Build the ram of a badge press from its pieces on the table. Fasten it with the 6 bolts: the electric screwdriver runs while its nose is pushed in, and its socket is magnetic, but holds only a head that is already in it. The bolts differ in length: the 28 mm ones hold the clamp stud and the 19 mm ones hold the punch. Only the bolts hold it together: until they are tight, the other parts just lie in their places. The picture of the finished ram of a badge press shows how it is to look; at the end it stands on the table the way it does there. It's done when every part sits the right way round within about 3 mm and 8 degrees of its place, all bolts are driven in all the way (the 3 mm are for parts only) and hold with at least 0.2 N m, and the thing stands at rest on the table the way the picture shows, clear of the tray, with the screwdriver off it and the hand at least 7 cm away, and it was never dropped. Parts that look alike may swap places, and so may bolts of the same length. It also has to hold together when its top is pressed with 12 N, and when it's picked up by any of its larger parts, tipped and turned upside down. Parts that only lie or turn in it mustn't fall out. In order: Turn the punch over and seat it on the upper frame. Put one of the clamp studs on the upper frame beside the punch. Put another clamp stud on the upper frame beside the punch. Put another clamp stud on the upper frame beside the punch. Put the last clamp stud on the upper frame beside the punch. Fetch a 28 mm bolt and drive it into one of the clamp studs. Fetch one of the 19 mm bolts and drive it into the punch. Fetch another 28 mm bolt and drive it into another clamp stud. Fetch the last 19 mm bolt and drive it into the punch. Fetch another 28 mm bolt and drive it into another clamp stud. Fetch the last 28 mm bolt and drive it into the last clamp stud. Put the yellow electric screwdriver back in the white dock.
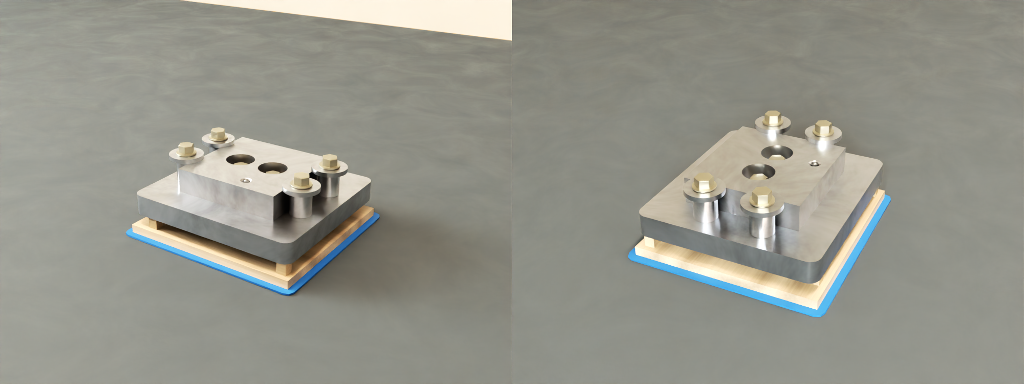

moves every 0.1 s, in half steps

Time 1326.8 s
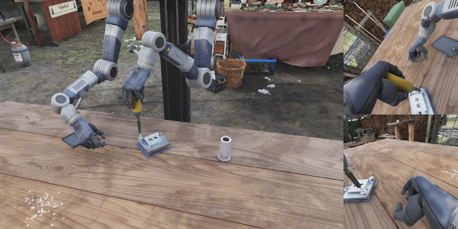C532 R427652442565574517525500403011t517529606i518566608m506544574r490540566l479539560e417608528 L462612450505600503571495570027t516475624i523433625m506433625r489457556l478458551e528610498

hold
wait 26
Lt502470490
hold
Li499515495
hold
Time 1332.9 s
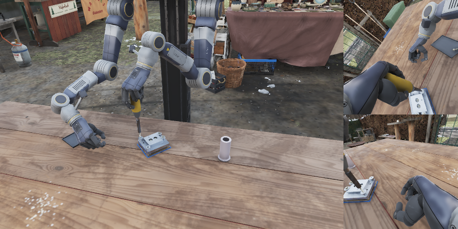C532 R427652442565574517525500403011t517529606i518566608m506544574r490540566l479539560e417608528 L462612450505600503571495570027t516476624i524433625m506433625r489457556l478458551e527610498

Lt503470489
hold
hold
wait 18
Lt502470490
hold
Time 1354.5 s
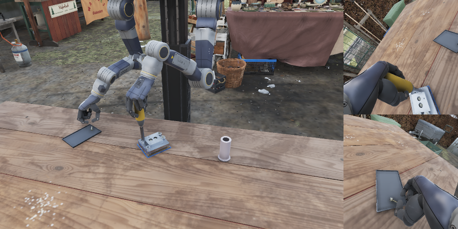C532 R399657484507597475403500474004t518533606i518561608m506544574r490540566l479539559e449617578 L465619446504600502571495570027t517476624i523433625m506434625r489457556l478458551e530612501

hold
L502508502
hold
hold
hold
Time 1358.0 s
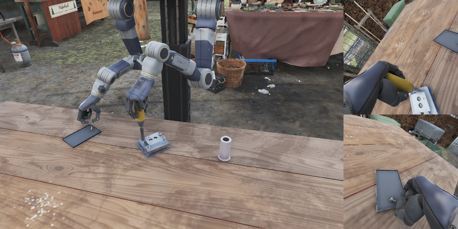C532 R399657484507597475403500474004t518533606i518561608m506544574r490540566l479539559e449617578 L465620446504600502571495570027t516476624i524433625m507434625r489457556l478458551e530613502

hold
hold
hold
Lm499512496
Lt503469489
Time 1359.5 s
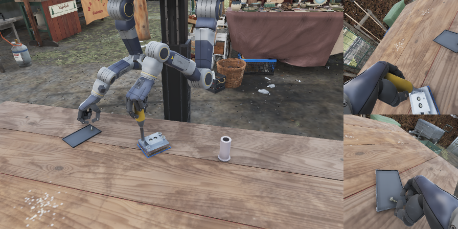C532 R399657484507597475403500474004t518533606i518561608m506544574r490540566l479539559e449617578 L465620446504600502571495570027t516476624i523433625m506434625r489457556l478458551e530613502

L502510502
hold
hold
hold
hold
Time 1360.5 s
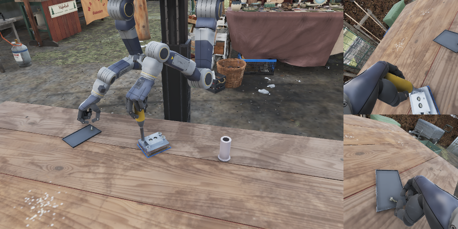C532 R399657484507597475403500474004t518533606i518561608m506544574r490540566l479539559e449617578 L465620446504600502571495570027t516476624i523433625m506434625r489457556l478458551e530613502

hold
hold
hold
hold
hold
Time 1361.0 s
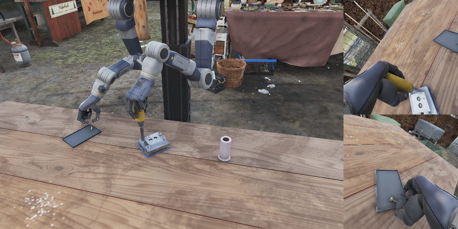C532 R399657484507597475403500474004t518533606i518561608m506544574r490540566l479539559e449617578 L465620446504600502571495570027t516476624i523433625m506434625r489457556l478458551e530613502

hold
hold
hold
hold
hold
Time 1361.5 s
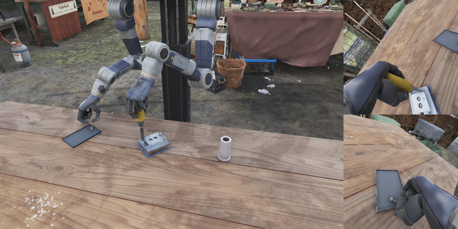C532 R399657484507597475403500474004t518533606i518561608m506544574r490540566l479539559e449617578 L465620446504600502571495570027t516476624i523433625m506434625r489457556l478458551e530613502

hold
hold
hold
L502504502
L502500502
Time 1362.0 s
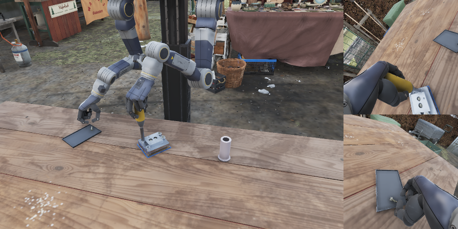C532 R399657484507597475403500474004t518533606i518561608m506544574r490540566l479539559e449617578 L465620446504600502571495570027t516476624i523433625m506434625r489457556l478458551e529612502

L502498502
L502494502
Lt502469489
hold
L502494502i499515495
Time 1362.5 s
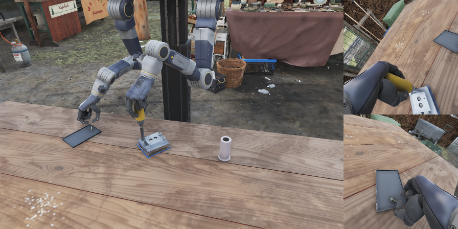C532 R399657484507597475403500474004t518533606i518561608m506544574r490540566l479539559e449617578 L465619446504600503571495570028t516476624i523433625m506434625r489457556l478458551e529612502

L500488502
L500482500
L500480502m500512495
L500486504
hold
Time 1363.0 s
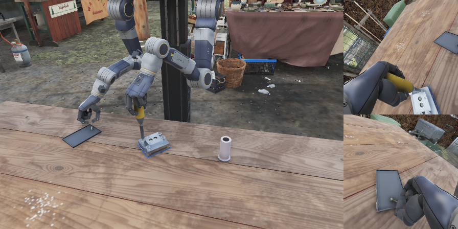C532 R399657484507597475403500474004t518533606i518561608m506544574r490540566l479539559e449617578 L465616446505600503571495570027t516476624i524433625m506433625r489457556l478458551e528611500

hold
hold
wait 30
R502502502
R502506498500498500500
R503512494500496500500 Lt503469489
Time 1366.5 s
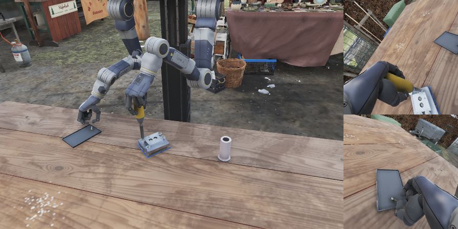C532 R399658484507597475404500473004t518533606i518561608m506544574r490540566l479539559e449617578 L465616446505600503571495570027t516476624i524433625m506433625r489457556l478458551e528611500

R505520489500496500500
R507528489498496500500
R503526494498496500500
R500522498 L502496502
R500514500
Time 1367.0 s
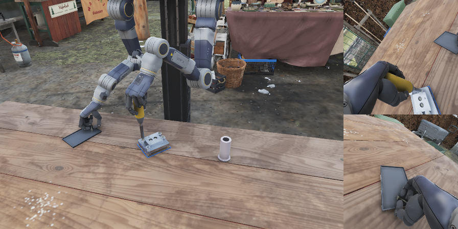C532 R400665481508596475404500470004t518533606i518561608m506544574r490540566l479539559e448618577 L465616446505600503571495570027t516476624i524433625m506434625r489457556l478458551e528611500

R500508502
hold
Rt499499502
Rt499499501
Rt499502500i500497499m500500499r500501499l500500499
Rt500504499i501495498m500500497r500500497l500500497
Rt500505499i501494498
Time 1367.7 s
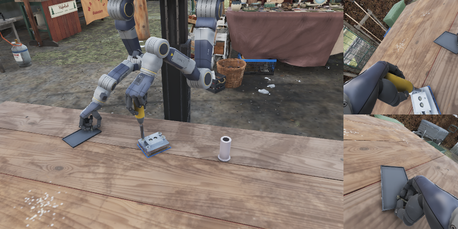C532 R400665481508596475404500470000t518536604i518559607m506544573r490540565l479539558e448618577 L465616446505600503571495570027t516476624i524433625m506434625r489457556l478458551e528611500

Rt500504499i501496498m500500497r500500497l501500497
Rt500503500i501497499m500500497r500500497l501501498
Rt499500501i500500501m500500497r500500497l501501498
Rt499500501m500500497r500500497l500500498
Ri499499500m500500497r500501498l499500498
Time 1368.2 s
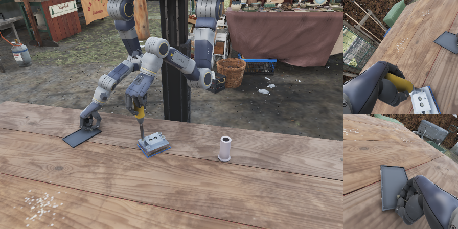C532 R400665481508596475404500470000t519539604i519555606m507544568r491540560l479540554e448618577 L465616446505600503571495570027t516476624i524433625m506434625r489457556l478458551e528611500

Rt499501501i500498500
Rr499502500l500501500
Rm500500501
Rt500502500
Ri500498499
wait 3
Lt502469489
hold
hold
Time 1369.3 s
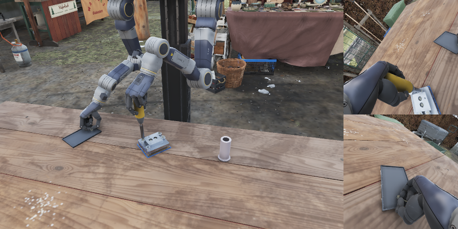C532 R400665481508596475404500470000t518540605i519555607m507544567r490542560l479541554e448618577 L465616446505600503571495570027t516476624i524433625m506434625r489457556l478458551e528611500

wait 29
Li497515495
hold
hold
hold
hold
hold
L500496502
L500490502
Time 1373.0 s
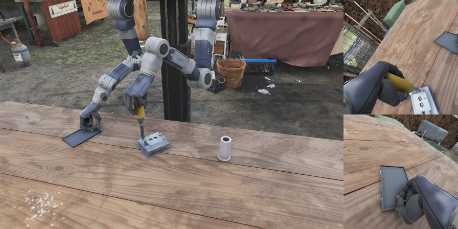C532 R400665481508596475404500470000t518540605i519555607m507544567r490542560l479541554e448618577 L465616446505600503571495570028t516476624i522433625m506434625r489457556l478458551e528611500

R502498504 L502484502500498502500i499515495
R502488504 L508478503502494504500
R504476502500498500500 L519474504507488505500
R508464499500494500500t500503499i501497499 L529476505515476510500
R518460496500490498500i501496498m500501499r500500499 L539482508520466516500
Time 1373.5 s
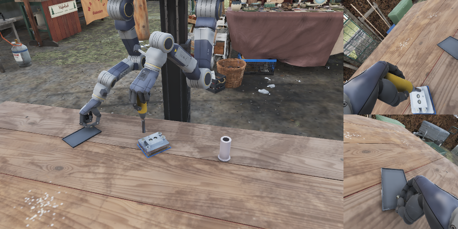C532 R401660481509596475405500468000t518540605i519555607m507544567r490542560l479541554e448618577 L469611446497599511561493579027t516476624i523433625m506434625r489457556l478458551e528611499

R531462490498484496500t500504498i501495498m500501498r500500498l500500499 L550490510524460519500
R545466485497476494500t501505497i501495497r500501498l500500498 L556496512526456519500
R554470480497470494500m500500497r500501498 L560500511528454519500
R562472477495466495500r500501498l500501498 L560502511529454521500
R565476474495464493500 L560504511529454521500
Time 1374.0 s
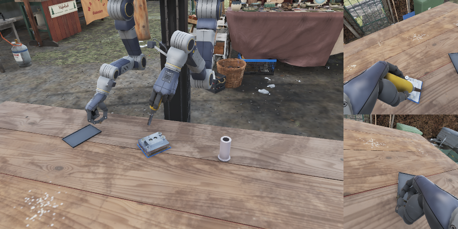C532 R413652476518595476415503447000t519540605i520554607m507544564r490543557l478541552e448618578 L482611450472592527530482593027t516476624i523433625m506433625r489457556l478458551e532615506

R567478474495464493500m500501499 L558508513526456519500
R567480474495462493500 L556508514526456519500
R567482474495462493500 L556510514529456521500
R565484472495462491500 L556510514529456521500
R565486470495462491500 L556512516526456519500m500513495
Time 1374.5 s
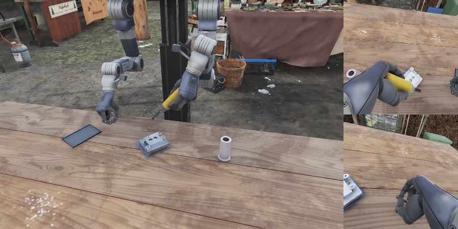C532 R434647468534592482442506419000t519540605i520554607m507545563r490543556l478542551e444619575 L498614453440574531493457590027t516476624i523433625m506433625r489457556l478458551e536618516

R569486470495462493500 L554510518526454519500
R571486470495462493500 L552512518529454521500
R571486470495462493500 L552516516529456521500
R571488470495460491500 L550518516526456519500
R569492472497460490500 L550518518526456519500
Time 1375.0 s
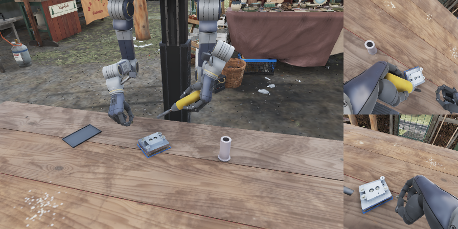C532 R454643460546589494476505403000t519540605i520554607m507545563r490543556l478542551e439620565 L511617457417553516469432567027t516476624i523433625m506433625r489457556l478458551e538620527

R569494472497462492500 L551520520527456521500
R567498472495462493500 L551524520529456521500
R567502470495462491500 L553528520528454519500
R567506468495464491500 L551530520526456519500
R561510471495466493500 L542532517524460519500
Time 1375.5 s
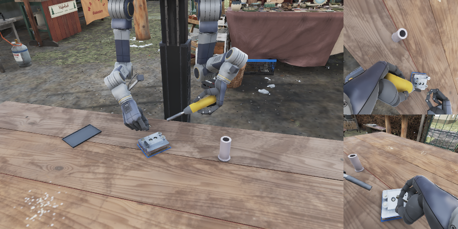C532 R473644452552585508512503401000t519540605i520554607m507545563r490543556l478542551e433619550 L525625461407535489463413532027t516476624i523433625m506433625r489457556l478458551e539620539

R550518478495472495500e481490454 L526532513520468516500
R535526486495480495500 L509532509513476511500
R517532492498488496500 L493530505509488505500
R506530497 L484524500504496502500t503470489
R500522502 L486518498
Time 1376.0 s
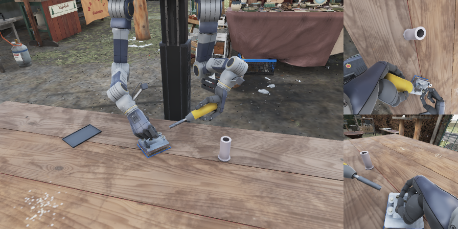C532 R479651448553584514525500403000t519540605i520554607m507545563r490543556l478542551e431617542 L525632461407530478466408518027t516476624i523433625m506433625r489457556l478458551e539619547

R496516504 L490510501
L496502502t503470490i498516495
R498500502
L500498502
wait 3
Ri500495498
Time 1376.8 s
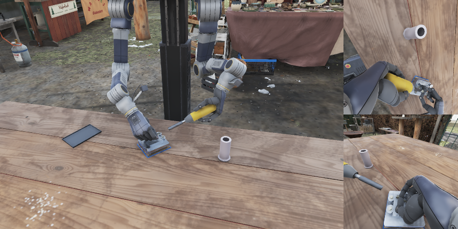C532 R479653449553584514525500403000t519540605i520554607m507545563r490543556l478542551e431617543 L524634461407530478466408518027t516475624i524433625m506433625r489457556l478458551e539619548

hold
hold
Rt501506497
hold
hold
hold
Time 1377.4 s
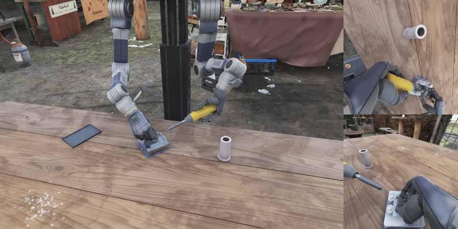C532 R479653449553584514525500403000t519540605i519554607m507545563r490543556l478542551e431617543 L524634461407530478466408518027t516475624i524433625m506433625r489457556l478458551e539619548

hold
hold
hold
hold
hold
hold
hold
hold
hold
hold
hold
hold
Lt503470489
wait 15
Lt503470490
hold
hold
hold
R498500500 L496498500
R494504501 L492502499
R490506499 L486504498
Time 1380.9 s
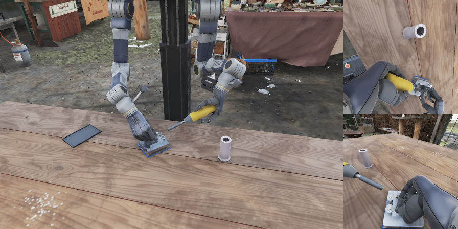C532 R478654449553584514525500403000t519540605i519554607m507545563r490543556l478542551e431617543 L523635460407530478466408518027t517475624i524433625m506433625r489457556l478458551e539619548

R490508499 L484506498
R490508499 L484508498
R490506501 L482510498500500498500
R492504501 L480508498
R494504503 L482508498
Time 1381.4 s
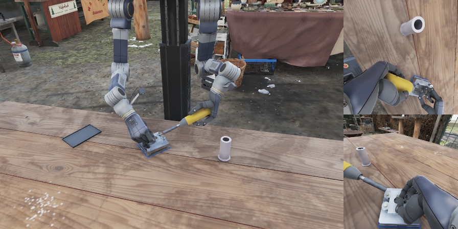C532 R476656448553584514525500403000t519540605i519554607m507545563r490543556l478542551e430617543 L518638459407531478465408518027t517475624i524433625m506433625r489457556l478458551e540618549

L486506500
L490502501
Ri501495497 L494500501
Rt500505497 Lm500513494
L500498502
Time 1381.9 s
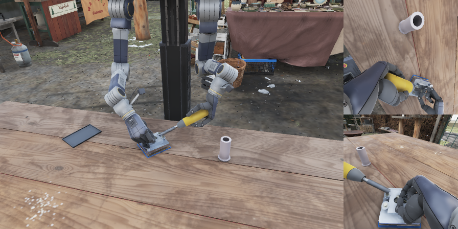C532 R476656448553584514525500403000t519540606i519554607m507545563r490543556l478542551e431617543 L516639459407531478465408518027t517475624i524433625m507433625r489457556l478458551e540618550

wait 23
Rt499506497
hold
hold
hold
hold
hold
Lt504470490
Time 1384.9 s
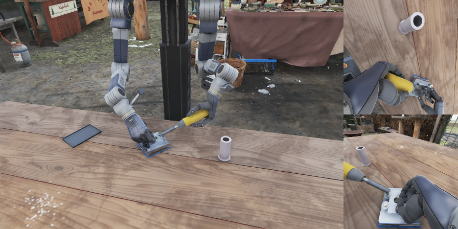C532 R476656448553584514525500403000t518540606i519554607m507545563r490543556l478542551e430617543 L516639459407531478465408518027t517475624i524432625m507433625r489457556l478458551e540618550

hold
hold
hold
Lt502470490
hold
hold
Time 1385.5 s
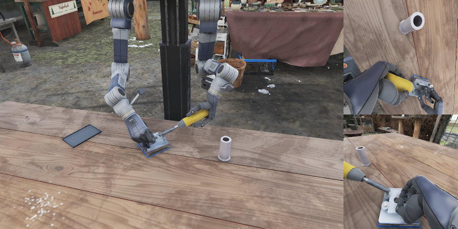C532 R476656448553584514525500403000t518540606i519554607m507545563r490543556l478542551e430617543 L516639459407531478465408518027t517475625i524432625m507433625r489457556l478458551e540618550

hold
Lt502470489
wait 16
Lm499514495
hold
hold
Rt501506497
hold
hold
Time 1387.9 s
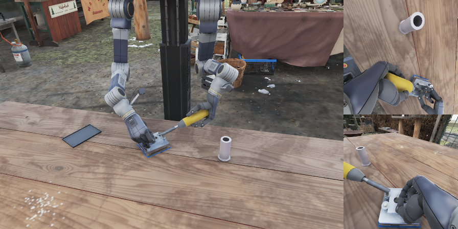C532 R476656448553584513525500403000t518540606i519554607m507545563r490543556l478542551e430617543 L516639459407531478465408518027t517475624i524432625m506433625r489457556l478458551e540618550

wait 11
Lt502471489
L496498502
L492500503
L488502503
L488504501
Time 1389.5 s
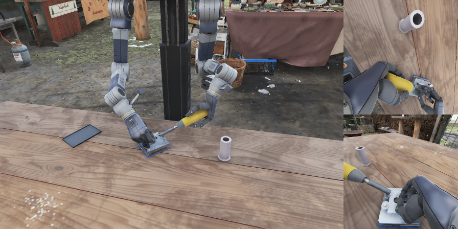C532 R476656448553584514525500403000t519540606i519555607m507545563r490543556l478542551e430617543 L515639459407531478465408518027t517475624i524432625m506433625r489457556l478458551e541618551

L488504501
L488502499
L488500499
R498498502 L490500499t501471490
Rt500506496 L492500501
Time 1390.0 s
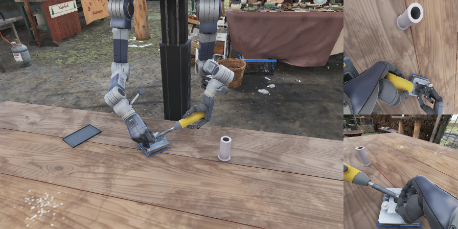C532 R476656448553584514525500403000t519540606i519555608m507545563r490543556l478542551e430617543 L512641458407531478465408518027t517475624i524432625m506433625r489457556l478458551e541618551

L492500501
R498498502 L494500503
L496500502
L496500500t503471490
L494500501
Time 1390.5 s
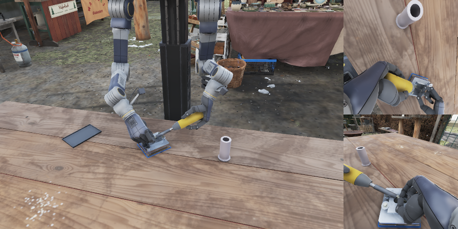C532 R476656448553584514525500403000t518540606i519555608m507545563r490543556l478542551e430617543 L511641458407531478465408518027t516475624i524432625m506433625r489457556l478458551e541618551

L494498501
L492498501
hold
L492500501
hold
L492498501
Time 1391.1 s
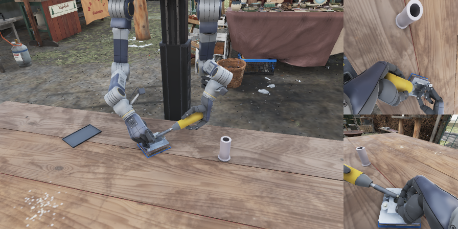C532 R476656448553584514525500403000t518540605i519555608m507545563r490543556l478542551e430617543 L511641458407531478465408518027t516475624i524432625m506433625r489457556l478458551e541618551

L492498501
hold
L490500499
L490498499
hold
hold
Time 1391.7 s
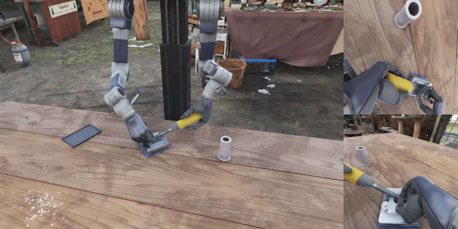C532 R476656448553584514525500403000t518540605i519555608m507545563r490543556l478542551e430617543 L510641457407531478465408518027t516475624i524432625m506433625r489457556l478458551e542618550

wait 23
Lm499514494
Rt501505497
hold
hold
hold
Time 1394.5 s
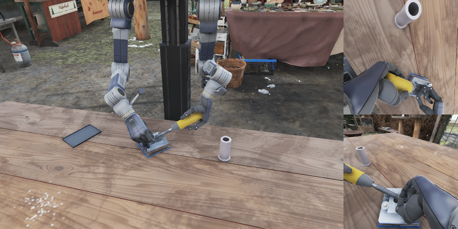C532 R476656448553584514525500403000t518540605i519555608m507545563r490543556l478542551e430617543 L510641457407531478465408518027t516475624i524432625m506433625r489457556l478458551e542618550

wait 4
L496498502500502500500
L498498502
L500498504
R498500502t500503498i500497498 L502496504
Rt500501500i500499500 L502496504
